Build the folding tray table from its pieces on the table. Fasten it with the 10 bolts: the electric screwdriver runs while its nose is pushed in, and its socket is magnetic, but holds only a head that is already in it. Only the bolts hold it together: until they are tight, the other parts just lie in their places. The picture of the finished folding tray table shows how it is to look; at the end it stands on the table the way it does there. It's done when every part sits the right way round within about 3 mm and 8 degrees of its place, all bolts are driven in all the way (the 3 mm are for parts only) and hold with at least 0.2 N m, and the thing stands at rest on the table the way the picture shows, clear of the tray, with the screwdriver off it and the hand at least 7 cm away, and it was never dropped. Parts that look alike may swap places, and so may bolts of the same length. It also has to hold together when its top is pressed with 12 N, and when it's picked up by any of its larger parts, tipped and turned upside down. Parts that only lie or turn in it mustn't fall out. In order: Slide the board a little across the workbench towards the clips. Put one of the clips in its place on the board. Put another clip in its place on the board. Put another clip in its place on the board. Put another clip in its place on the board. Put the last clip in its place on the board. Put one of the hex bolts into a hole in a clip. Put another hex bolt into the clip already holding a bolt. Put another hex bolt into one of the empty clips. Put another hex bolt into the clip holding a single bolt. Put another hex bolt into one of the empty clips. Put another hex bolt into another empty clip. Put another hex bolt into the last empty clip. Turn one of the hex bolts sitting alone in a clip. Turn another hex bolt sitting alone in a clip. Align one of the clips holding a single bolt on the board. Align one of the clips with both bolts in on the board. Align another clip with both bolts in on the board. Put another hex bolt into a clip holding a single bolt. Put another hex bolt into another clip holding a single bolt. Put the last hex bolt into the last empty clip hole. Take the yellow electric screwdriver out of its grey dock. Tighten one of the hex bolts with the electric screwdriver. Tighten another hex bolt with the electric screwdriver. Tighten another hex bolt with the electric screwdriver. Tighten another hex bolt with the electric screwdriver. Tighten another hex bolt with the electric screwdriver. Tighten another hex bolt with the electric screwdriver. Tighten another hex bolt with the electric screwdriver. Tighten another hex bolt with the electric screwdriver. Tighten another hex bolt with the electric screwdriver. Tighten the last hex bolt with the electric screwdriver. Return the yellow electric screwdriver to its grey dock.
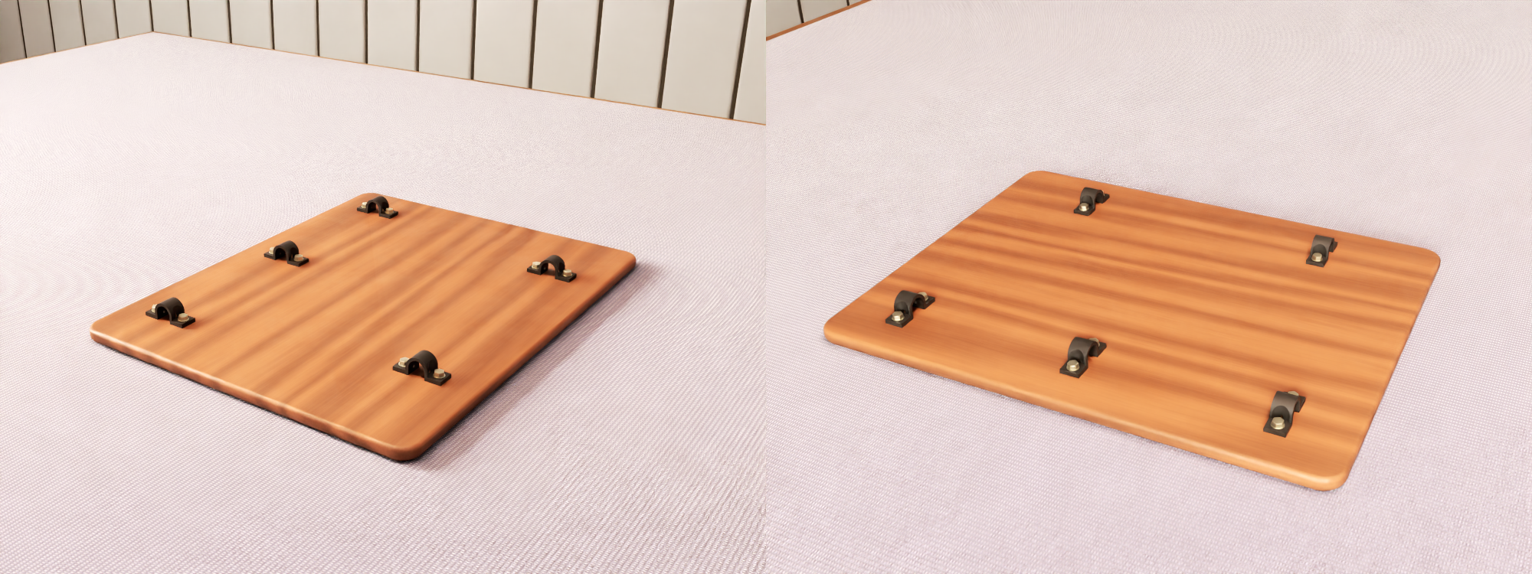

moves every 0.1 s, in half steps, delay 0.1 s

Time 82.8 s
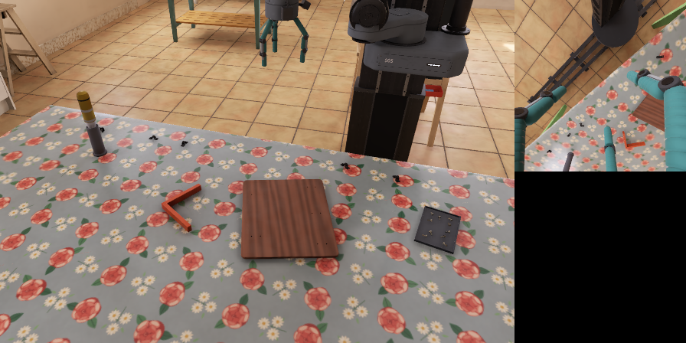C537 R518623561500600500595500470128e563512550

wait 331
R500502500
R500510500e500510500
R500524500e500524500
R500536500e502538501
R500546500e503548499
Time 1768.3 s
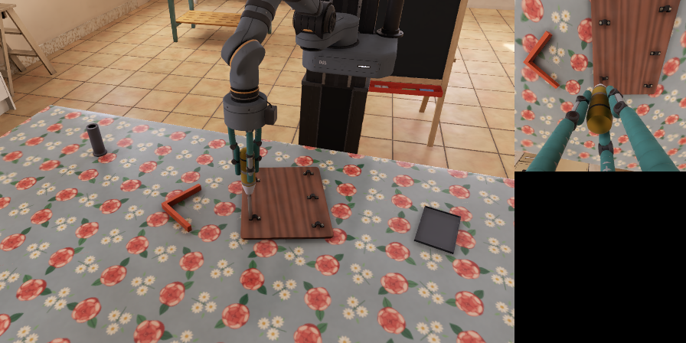C537 R493651450503600491573504568036e514545500

R487506521485500489500
R488508519484500491500
R490508520484500491500
R490508520484500491500
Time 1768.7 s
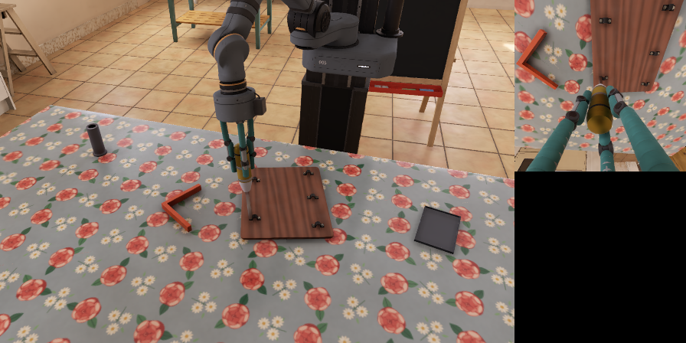C537 R490652455510597478573508567037e507542508

R489510522485500489500
R489512522487500489500
R489512522486500491500
R491510522488500492500
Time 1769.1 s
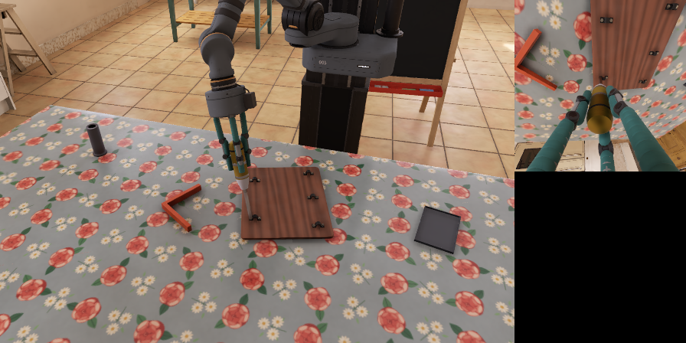C537 R487654460518592464574511566036e499542516

R492508518490498493500
R494510513492498493500
R497506510493500496500
R500500506497500497500
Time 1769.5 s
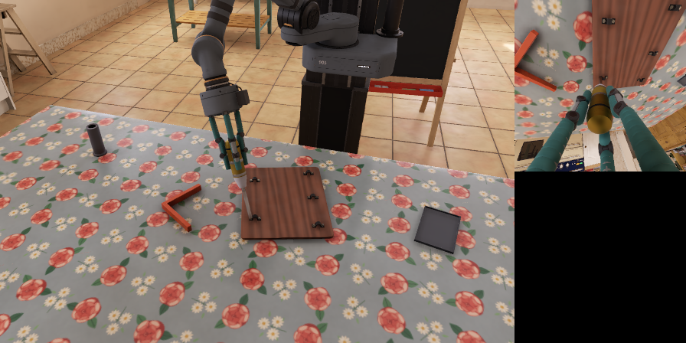C537 R485655463522588458575513565036e493544521

R501492503
R503482499
R504468493504500501500
R505458491507500504500
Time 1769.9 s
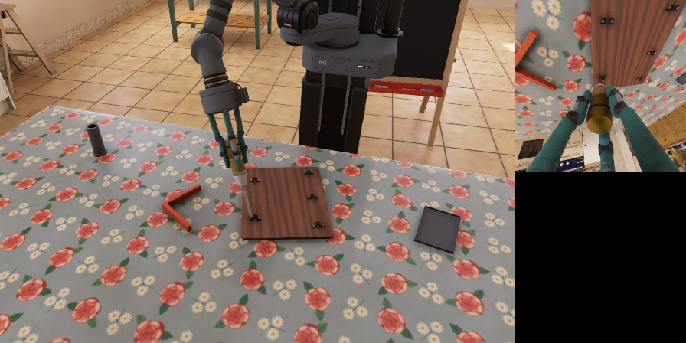C537 R486652463522589459574512566036e495542522

R503444490507500504500
R504436493505500504500
R501432498
R497438501500500500500
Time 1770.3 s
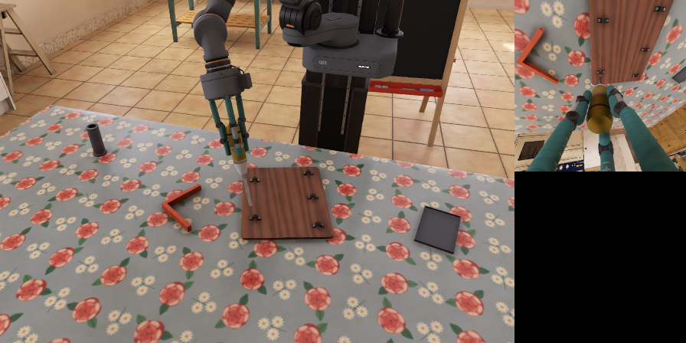C537 R487639461519591463574511566036e502535523

R496454501
R498474499
R500488500
hold
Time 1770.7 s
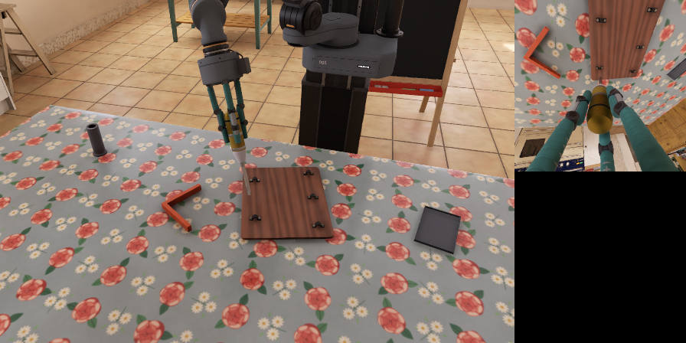C537 R486633461520591464574511566036e503533526

hold
hold
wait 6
B500496500
B500490500
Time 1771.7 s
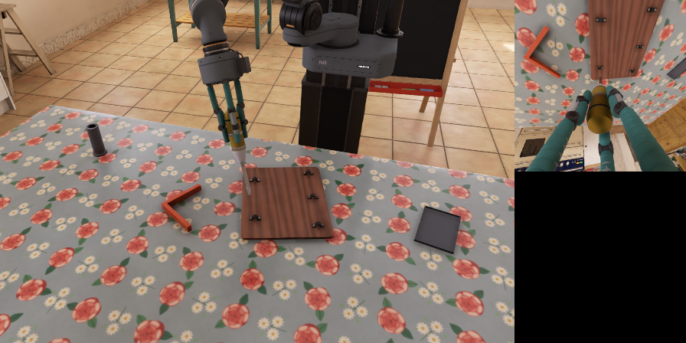C537 R486633461520591463574511566036e503533526

B500483500
B500477500
B499471500
B499464500
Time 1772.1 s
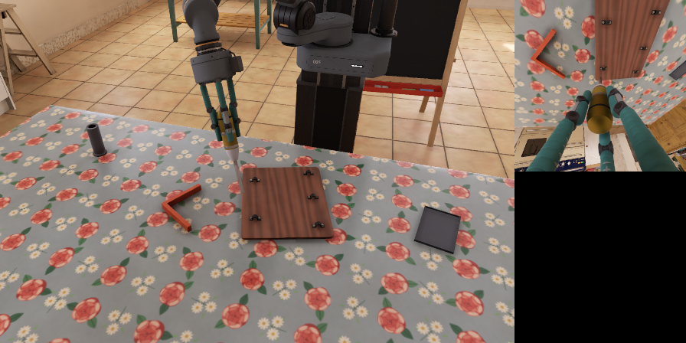C537 R479633464519591463574511566036e494532529

B500459501
B500453501
B499449500
B499444500
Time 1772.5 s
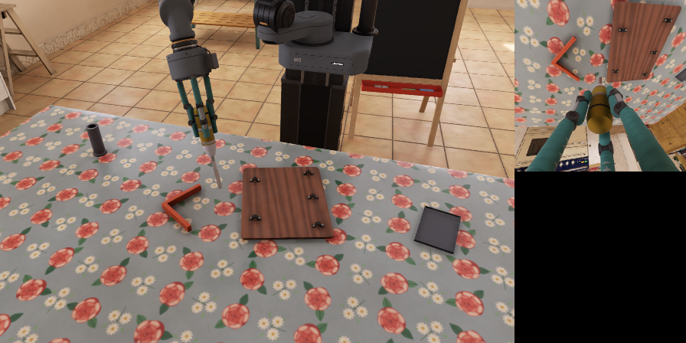C537 R458633470520591464574511566036e475533535

B500440501
B499436501
B499434500
B499431500
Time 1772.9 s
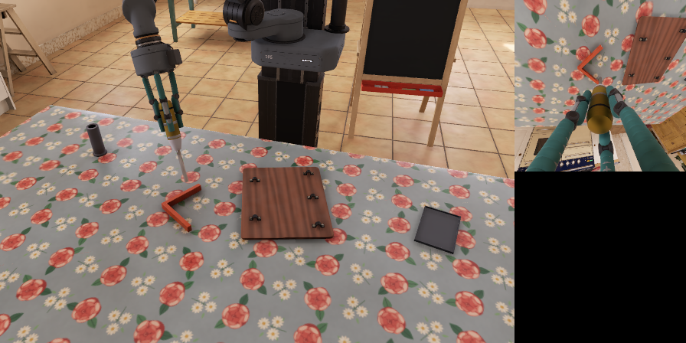C537 R433633478520591464574511567036e449533543

B499429501
B499428501
B499426501
B499426500
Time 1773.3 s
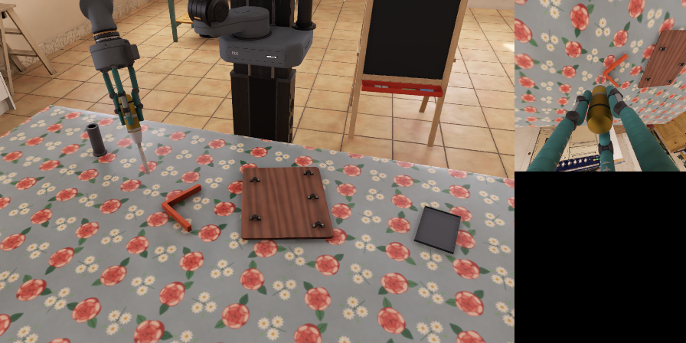C537 R403633488520591464574511567036e420533552

B499427500
B499428501
B499430501
B499432501
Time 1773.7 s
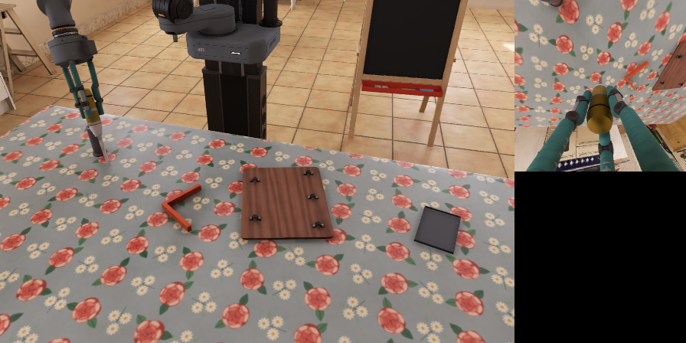C537 R377633496520591464574511567036e390533561

B499434500
B499438500
B499442500
B499446501
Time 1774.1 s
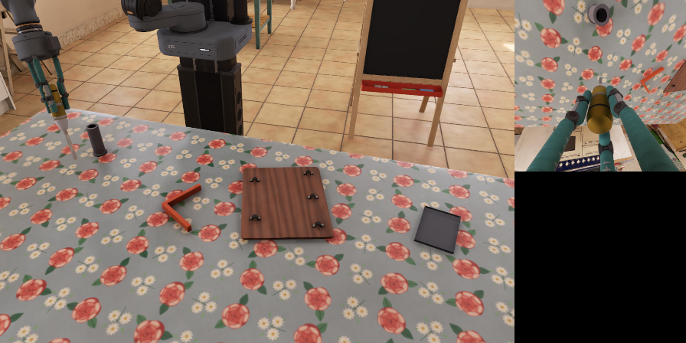C537 R347633505520591464574511567036e364533570

B499450501
B499456500
B499461500
B499467500
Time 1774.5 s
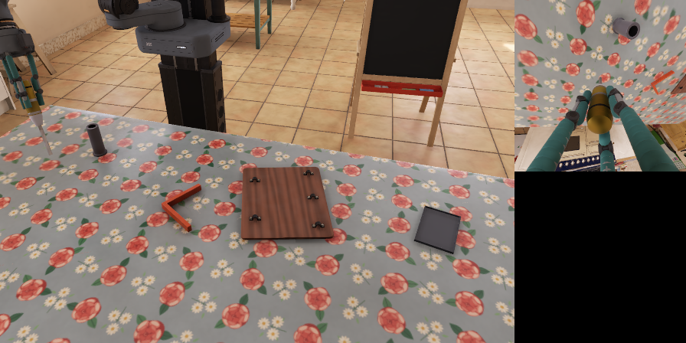C537 R330633511520591464573511567036e345533575

B500473500
B500480500
B499486501
B500493500
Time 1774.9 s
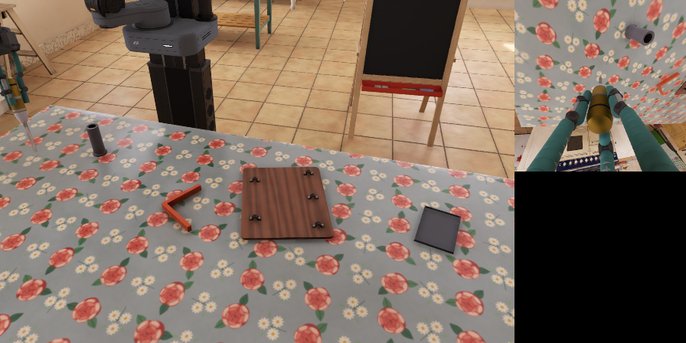C537 R320633514520591464573510567036e336533578

hold
hold
hold
hold
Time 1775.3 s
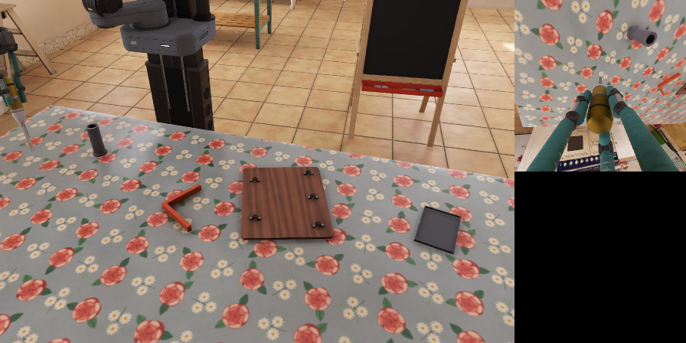C537 R320633514520591464573511567036e336533578

hold
hold
hold
hold
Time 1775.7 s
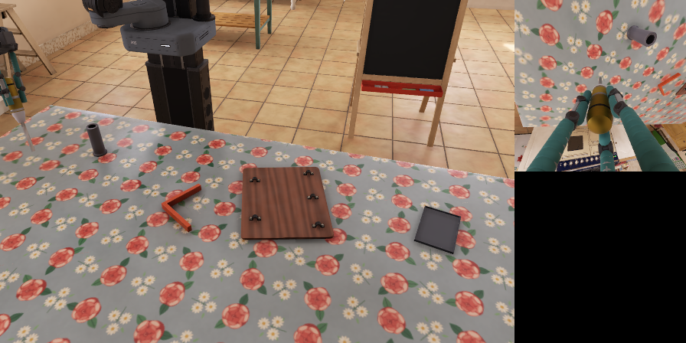C537 R319633514520591464573511567036e336533578

hold
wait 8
R503496503
R513494506502500501500
R526488510505500504500
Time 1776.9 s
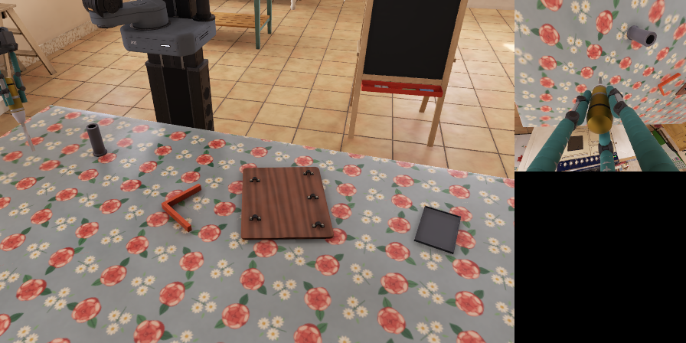C537 R320633514520591464573511567036e337532579

R546482519512500508500
R565474527516500509500
R580468532520500510500
R587466536522500511500
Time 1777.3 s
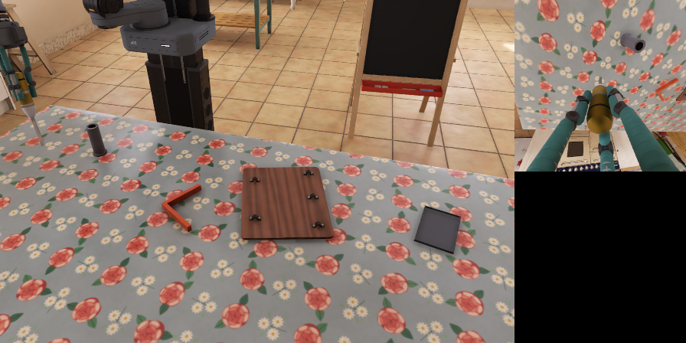C537 R331629519514595472573509568037e350525581

R594464536524500512500
R594464536524500512500
R587464536522502511500
R577472535520502510500
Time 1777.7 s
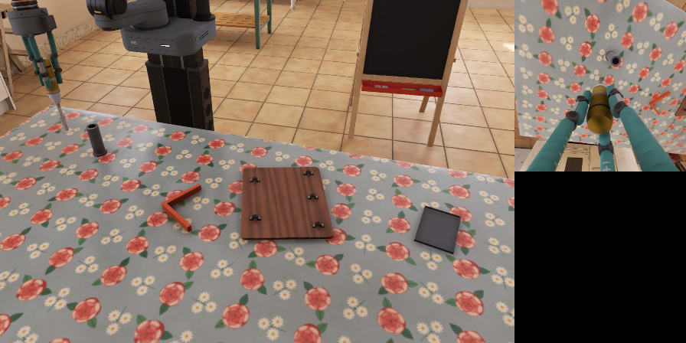C537 R350621526504599487573505568036e367519585

R561492527517500507500
R543512518513500504500
R520522509508500502500
R507520504
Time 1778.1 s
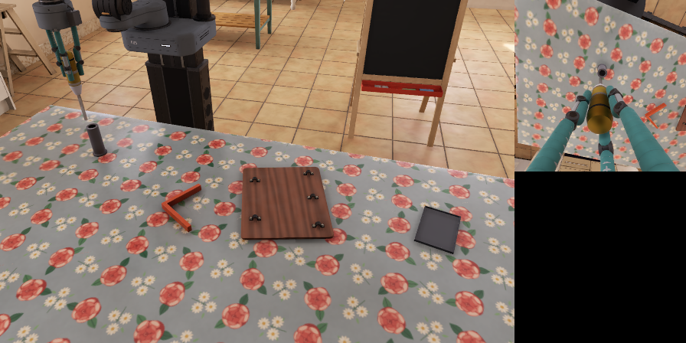C537 R362622531498600498573502568036e374519583

R501510503
hold
hold
hold
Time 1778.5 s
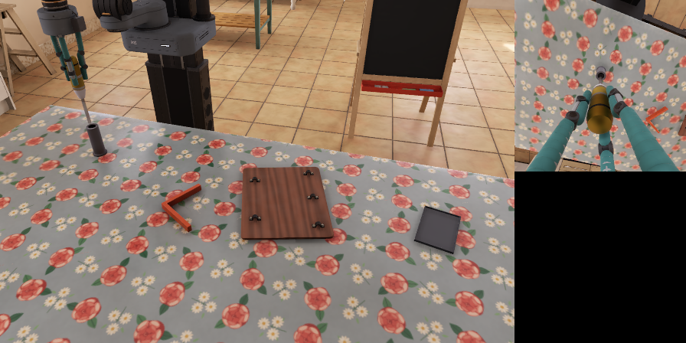C537 R362623532499600498573502568036e374519582

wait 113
R499500502
R499510502
R499520502
R499528502
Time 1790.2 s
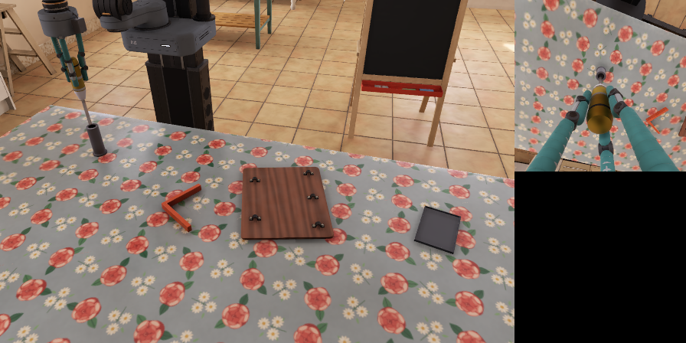C537 R362627532499600498573502568036e373519581

R501534504
R503538505
R503540503501500498500
R504550501
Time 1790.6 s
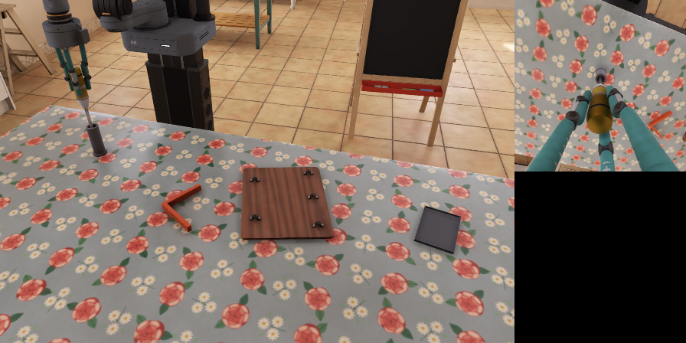C537 R362635533499600498573502568036e372521576

R500558500
R499554502
R499542502
R499532504
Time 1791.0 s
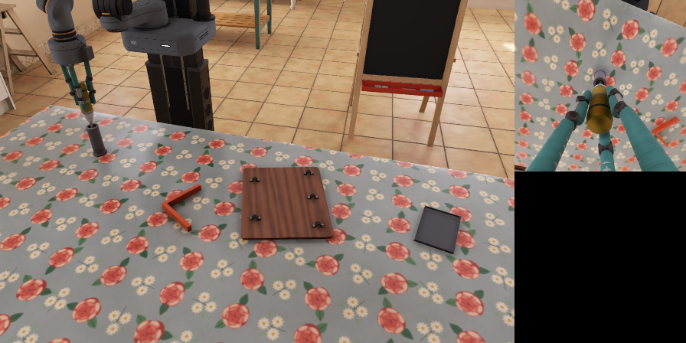C537 R362647533500600499573501568036e370525568

R499526502
R500520500
R500514500
R499506502
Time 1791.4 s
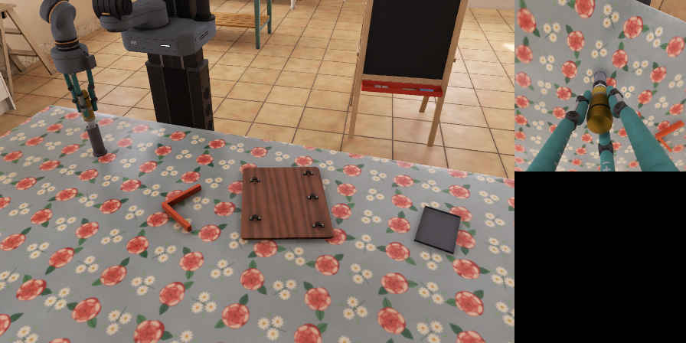C537 R362652533500600499573501568036e369527564

R500500500
hold
hold
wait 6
R500502500
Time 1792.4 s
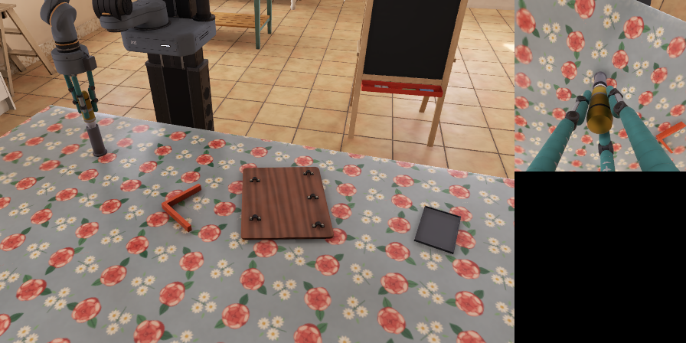C537 R362652533500600499573501568036e369528564

R500504500
hold
hold
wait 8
R501504498498500499529
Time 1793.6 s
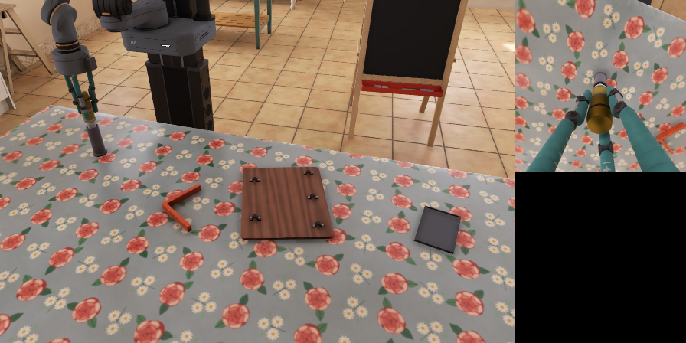C537 R362652533499600499573501568036e369528563

hold
R500502500500500500500
hold
hold
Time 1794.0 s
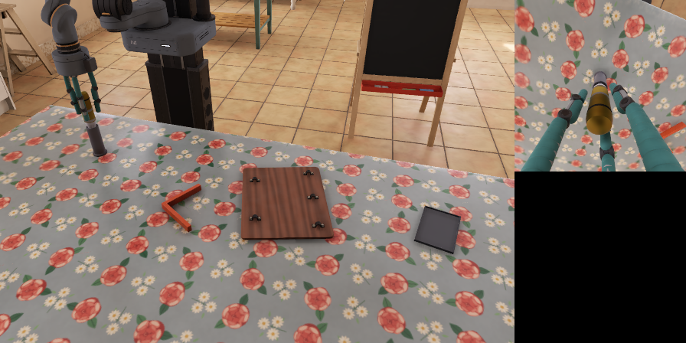C537 R362653533499600498573502568066e369528563

hold
hold
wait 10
R500494500
R502482501
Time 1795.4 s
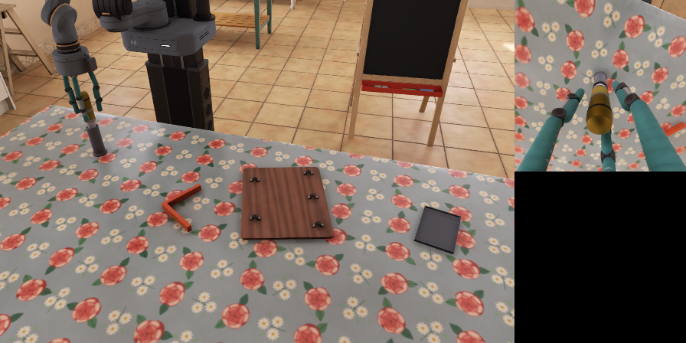C537 R362653533500600498573502568066e369528563

R502464501
R503446499
R501434498
R501428498
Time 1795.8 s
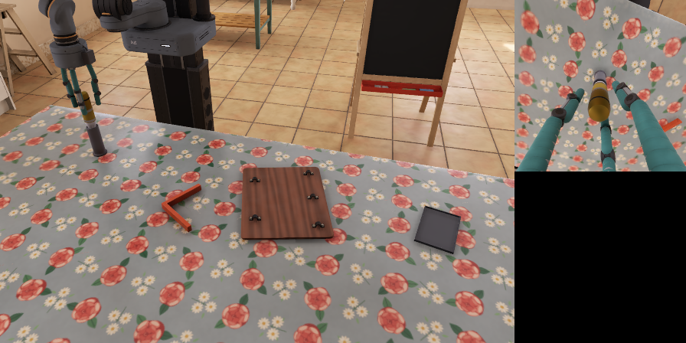C537 R362642533499600498573502568066e371523572

R501430498
R498440499
R498456499
R500472500
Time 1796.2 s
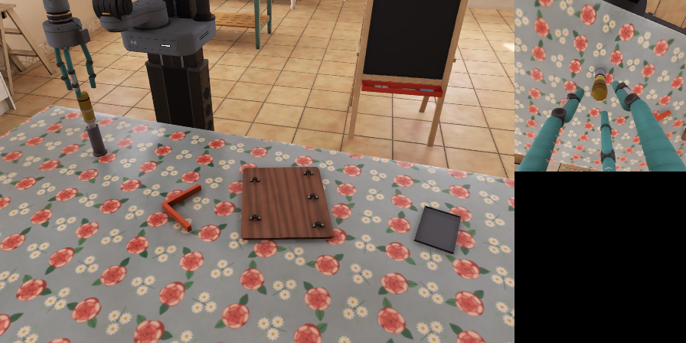C537 R362630532499600498573502568066e373520580

R500484500
hold
hold
hold
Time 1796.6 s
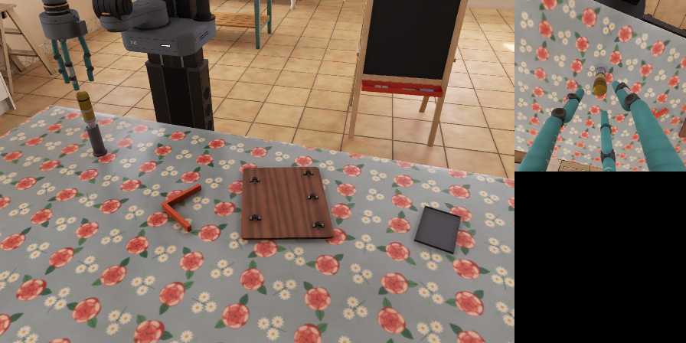C537 R362627532499600498573502568066e373519581

hold
hold
hold
hold
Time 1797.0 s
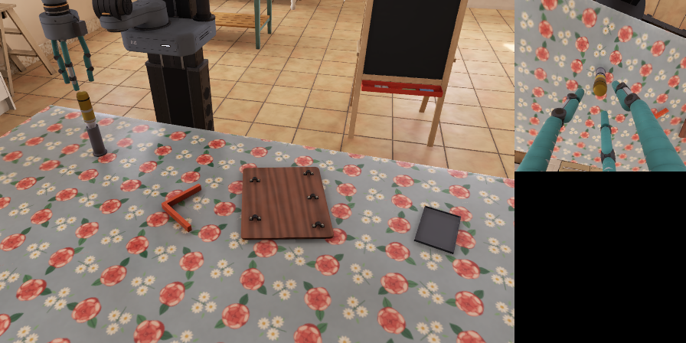C537 R362627532499600498573502568066e373519581

hold
hold
hold
hold
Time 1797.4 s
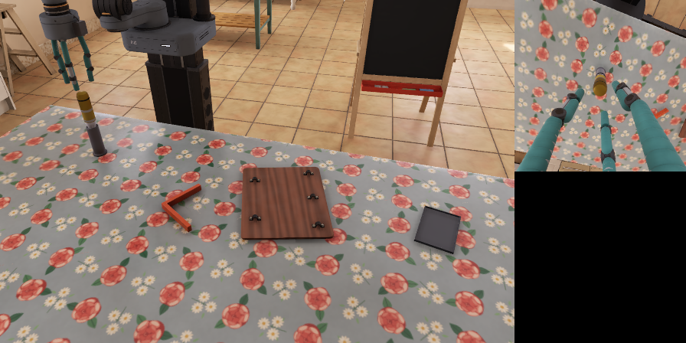C537 R362627532499600498573502568066e373519581

done
